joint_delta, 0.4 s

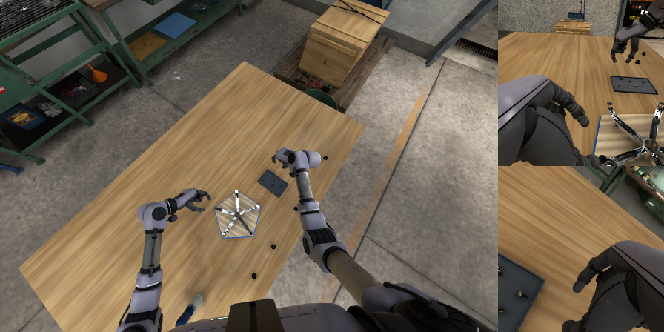R joints 13 1 80 27 -65 -45, 529 -210 60, 0 0 -100, 77 64 0, 21, tips 15 21 125, 23 71 125, 5 44 74, -11 40 66, -27 37 60. L joints -13 16 112 60 -72 -11, 355 176 125, -27 -55 -79, -90 45 -1, 21, tips 15 -21 124, 23 -72 126, 5 -43 74, -11 -40 66, -27 -38 59. Torso joints 563. Base. Camera 216 -7 890, 36 -4 -93, -12 -99 0

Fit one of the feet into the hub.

R499500501500501500499t500501500i500500500m500500500r500501500l500501499 L466499554420483393500t501499500i500500500m500500500r500500500l500500500 B500500500
